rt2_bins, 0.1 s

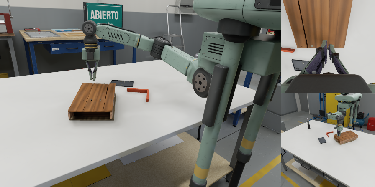R 778 244 114, -2 -1 -100, 48 87 -1, 5. Base. Camera -174 598 460, 75 -53 -40, -56 -83 5

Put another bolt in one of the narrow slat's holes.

0 130 130 125 129 127 128 251 128 128 128
